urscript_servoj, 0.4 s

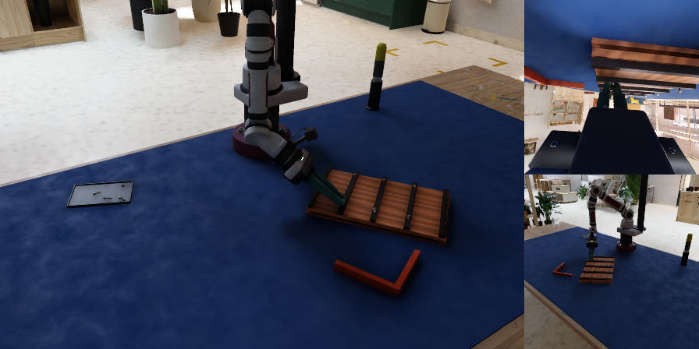R joints 33 49 132 90 64 -17, 381 -22 43, 62 52 -58, -64 77 2, 6. Camera 1036 -634 653, -72 45 -53, 52 85 1
servoj([0.5743, 0.8535, 2.2952, 1.5637, 1.1126, -0.2905])
rq_move(236)

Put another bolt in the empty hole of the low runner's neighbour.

servoj([0.5743, 0.8535, 2.2975, 1.5649, 1.1134, -0.2934])
rq_move(188)
